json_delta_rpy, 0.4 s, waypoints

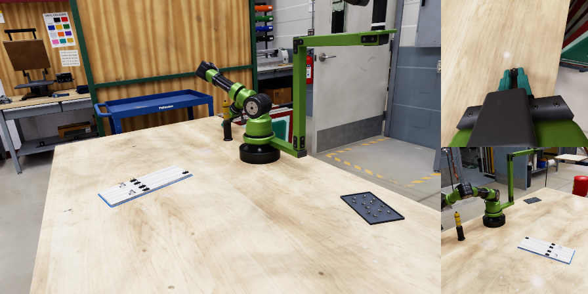R -84 -500 18, 25 -62 -74, -93 -38 0, 17. Camera 621 1013 473, -38 -86 -33, -90 43 -8

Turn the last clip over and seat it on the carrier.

{"arm": {"position": {"x": 0.3, "y": -0.1, "z": 11.1}, "rotation": {"roll": 0.2, "pitch": 0.2, "yaw": 0.0}, "grip": 0.13}}
